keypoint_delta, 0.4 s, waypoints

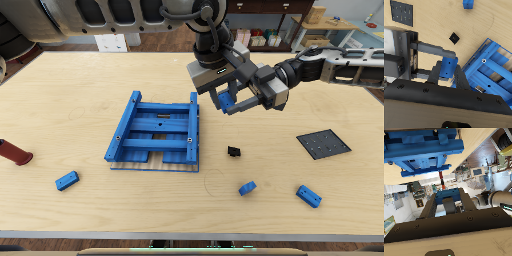R 88 256 283, -91 34 -23, 25 0 -97, 50. L 83 251 282, 33 94 8, -91 34 -24, 32. Base. Head 0 52. Camera 458, 0 79 61, 100 0 0

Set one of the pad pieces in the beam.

R499500500497500516505500483 L500499500530490507473511492
